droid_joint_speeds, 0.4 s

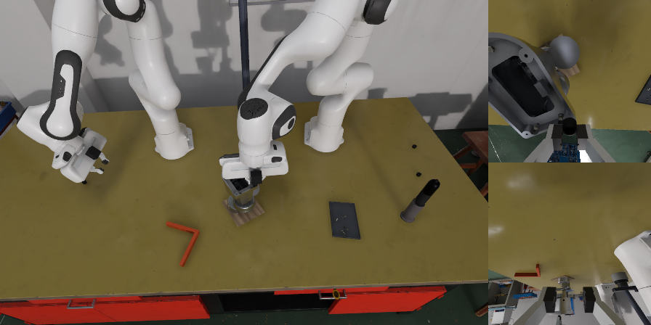R joints -44 -10 -4 156 23 59 34, 303 -556 167, 0 50 -87, -99 13 7, 30. L joints -8 6 50 132 -7 45 50, 446 12 221, 0 0 -100, -5 100 0, 15. Camera 969 -6 884, -67 -2 -74, 2 100 -4

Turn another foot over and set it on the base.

[-0.14, 0.35, -0.12, -0.04, -0.30, -0.73, -0.06, 0.63, 0.01, 0.01, -0.01, 0.00, -0.02, -0.01, 0.01, 1.00]
